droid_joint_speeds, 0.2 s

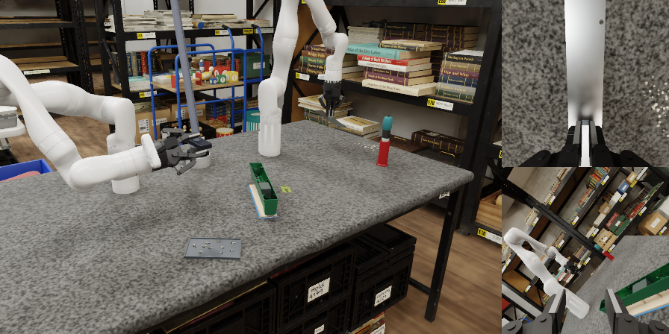R joints -62 68 -47 110 -42 69 90, 425 -240 250, 2 100 7, 61 5 -79, 44. L joints -20 14 62 128 -17 46 -62, 149 603 166, -1 1 -100, 42 91 0, 7. Camera 1412 -773 628, -75 55 -37, 59 81 1

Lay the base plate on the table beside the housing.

[-0.01, 0.00, 0.00, 0.00, 0.01, 0.01, 0.00, 0.48, 0.85, -0.76, 0.17, 0.07, 0.90, 0.21, -0.72, 1.00]
